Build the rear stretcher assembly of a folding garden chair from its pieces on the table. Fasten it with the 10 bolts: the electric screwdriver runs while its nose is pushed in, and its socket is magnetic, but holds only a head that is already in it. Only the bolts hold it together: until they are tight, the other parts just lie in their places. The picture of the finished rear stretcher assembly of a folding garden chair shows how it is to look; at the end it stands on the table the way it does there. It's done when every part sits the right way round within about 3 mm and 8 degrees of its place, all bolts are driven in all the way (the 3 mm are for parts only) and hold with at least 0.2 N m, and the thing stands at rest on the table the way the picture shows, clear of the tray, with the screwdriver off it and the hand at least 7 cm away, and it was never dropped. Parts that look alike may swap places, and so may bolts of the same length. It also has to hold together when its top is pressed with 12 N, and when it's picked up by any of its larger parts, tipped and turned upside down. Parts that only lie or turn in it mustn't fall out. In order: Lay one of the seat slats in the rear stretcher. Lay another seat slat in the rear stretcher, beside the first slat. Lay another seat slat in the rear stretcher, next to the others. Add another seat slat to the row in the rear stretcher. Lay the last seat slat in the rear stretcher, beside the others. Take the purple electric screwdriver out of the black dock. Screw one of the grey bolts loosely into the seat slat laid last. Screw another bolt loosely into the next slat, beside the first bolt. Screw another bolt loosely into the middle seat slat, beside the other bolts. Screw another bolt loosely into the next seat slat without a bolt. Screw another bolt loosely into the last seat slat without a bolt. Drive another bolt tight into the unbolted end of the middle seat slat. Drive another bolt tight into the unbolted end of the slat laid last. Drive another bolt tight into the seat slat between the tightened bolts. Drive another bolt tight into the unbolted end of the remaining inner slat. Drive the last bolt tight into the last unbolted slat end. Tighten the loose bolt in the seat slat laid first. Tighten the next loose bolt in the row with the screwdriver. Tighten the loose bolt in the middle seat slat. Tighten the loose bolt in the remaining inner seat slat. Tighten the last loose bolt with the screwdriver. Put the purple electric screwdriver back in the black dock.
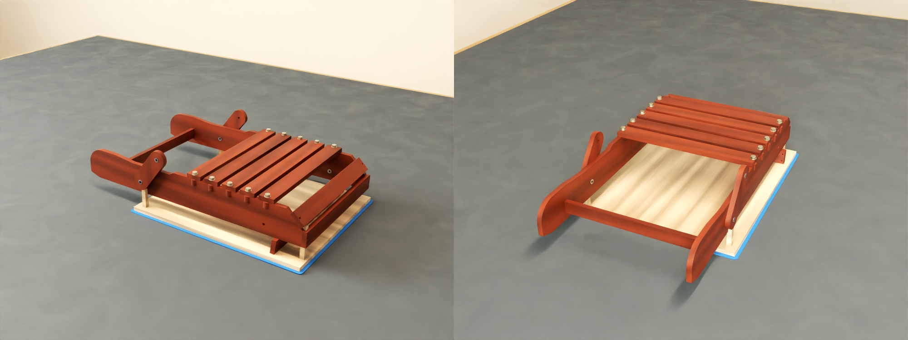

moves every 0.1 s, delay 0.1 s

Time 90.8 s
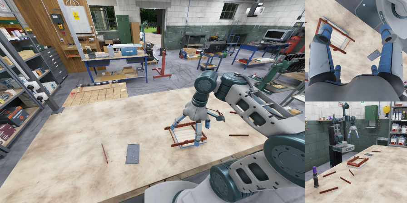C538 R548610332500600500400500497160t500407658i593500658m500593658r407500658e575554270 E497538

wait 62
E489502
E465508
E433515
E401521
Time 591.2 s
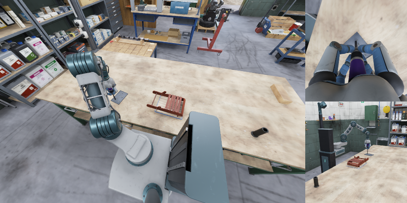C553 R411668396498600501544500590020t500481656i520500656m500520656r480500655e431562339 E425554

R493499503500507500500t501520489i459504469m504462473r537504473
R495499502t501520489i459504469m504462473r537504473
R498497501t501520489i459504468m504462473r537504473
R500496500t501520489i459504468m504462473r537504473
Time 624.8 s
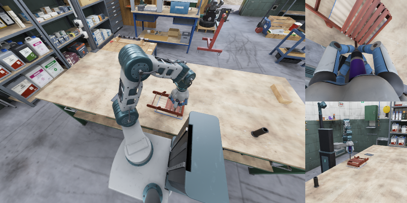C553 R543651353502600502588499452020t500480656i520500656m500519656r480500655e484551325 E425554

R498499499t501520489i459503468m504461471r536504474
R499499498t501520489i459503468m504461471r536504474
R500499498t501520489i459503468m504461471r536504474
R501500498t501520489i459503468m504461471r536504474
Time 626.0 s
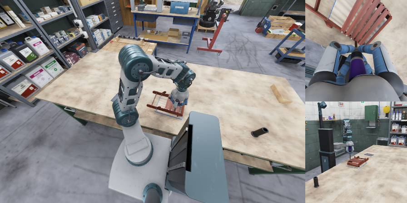C553 R543651353502600502588499452020t500480656i520500656m500519656r480500655e484551325 E425554

Rt501520489i459503468m504461471r536504474
Rt501520489i459503468m504461471r536504474
Rt501520489i459503468m504461471r536504474
Rt501520489i459503468m504461471r536504474
Rt501520489i459503468m504461471r536504474
Rt501520489i459503468m504461471r536504474
R500501500t501520489i459503468m504461471r536504474
R500503500t501520489i459503468m504461471r536504474
R500505500t501520489i459503468m504461471r536504474
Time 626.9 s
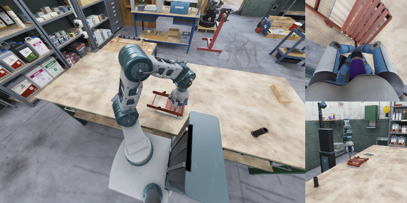C553 R543651353502600502588499452020t500480656i520500656m500519656r480500654e484551325 E425554

R500505500t501520489i459503468m504461471r536504474
R500504500t501520489i459503468m504461471r536504474
Rt501520489i460503469m504461471r536504474
Rt501520489i460503469m504461471r536504474
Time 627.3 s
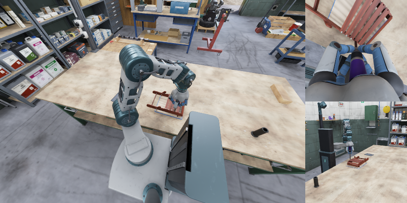C553 R543652353502600502588499452020t500481656i520500656m500519656r480500654e484551326 E425554

R499503500t501520489i459503468m504461471r536504474
Rt501520489i459503468m504461471r536504474
Rt501520489i459503468m504461471r536504474
R499503500t501520489i460503469m504461471r536504474
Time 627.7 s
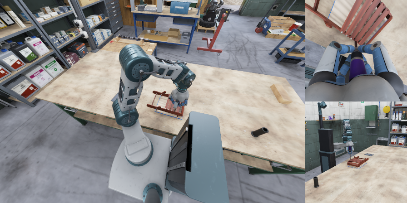C553 R543652353502600502588499452020t500481656i520500656m500519656r480500654e484551326 E425554

Rt501520489i460503469m504461471r536503474
Rt501520489i459503468m504461471r536503474
Rt501520489i459503468m504461471r536503474
Rt501520489i459503468m504461471r536503474
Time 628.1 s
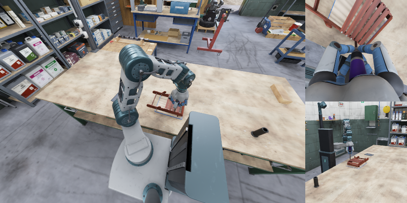C553 R543652353502600502588499452020t500480656i520500656m500519656r480500654e484551325 E425554

Rt501520489i460503469m504461471r536503474
Rt501520489i460503469m504461471r536503474
Rt501520489i459503468m504461471r536503474
Rt501520489i459503468m504461471r536503474
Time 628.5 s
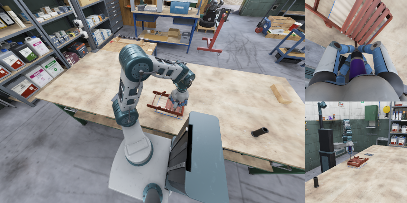C553 R543652353502600502588499452020t500480656i520500656m500519656r480500654e484551325 E425554

Rt501520489i459503468m504461471r536503474
Rt501520489i460503469m504461471r536503474
Rt501520489i460503469m504461471r536503474
Rt501520489i459503468m504461471r536503474
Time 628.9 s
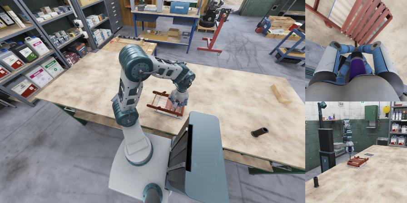C553 R543652353502600502588499452020t500480656i520500656m500519656r480500654e484551325 E425554

Rt501520489i459503468m504461471r536503474
Rt501520489i459503468m504461471r536503474
Rt501520489i459503469m504461471r536503474
Rt501520489i460503469m504461471r536503474
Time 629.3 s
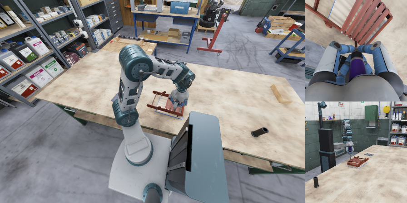C553 R543652353502600502588499452020t500480656i520500656m500519656r480500654e484551325 E425554

Rt501520489i459503469m504461471r536503474
R500500500t501520489i459503468m504461471r536503474
R500499500t501520489i459503468m504461471r536503474
R500499500t501520489i459503468m504461471r536503474
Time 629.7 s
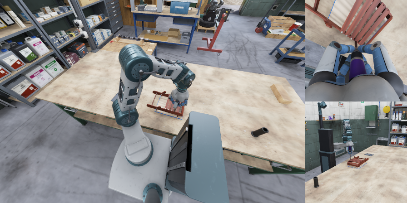C553 R543652353502600502588499452020t500480656i520500656m500519656r480500654e484551325 E425554

Rt501520489i459503468m504461471r536503474
Rt501520489i459503468m504461471r536503474
Rt501520489i459503468m504461471r536503474
Rt501520489i459503468m504461471r536503474
Rt501520489i459503468m504461471r536503474
